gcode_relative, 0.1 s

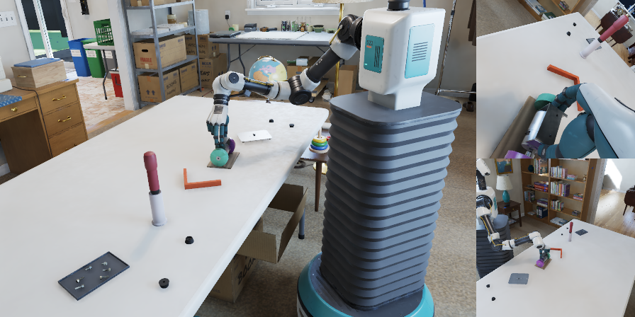R 484 -353 91, 0 -1 -100, 57 82 -1, 60, tips 16 10 125, 24 84 125, 7 85 125, -9 40 59, -21 40 54. Base. Camera 925 1007 682, -31 -85 -43, -93 36 -4

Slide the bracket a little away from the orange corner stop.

G91 G1 X0.0 Y0.0 Z0.0 A0.0 B0.0 C0.0 S45.2
